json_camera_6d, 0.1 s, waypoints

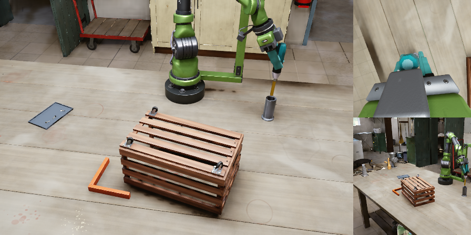R 351 -190 1168, 48 78 39, -33 58 -75, 34. Camera 805, -1 -79 -61
{"arm": {"position": [0.351, -0.190, 1.168], "rotation": [0.811, -0.235, -0.536, -0.328, 0.575, -0.749], "gripper": 0.034}}

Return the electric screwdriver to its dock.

{"arm": {"position": [0.351, -0.186, 1.171], "rotation": [0.810, -0.233, -0.539, -0.333, 0.574, -0.748], "gripper": 0.000}}
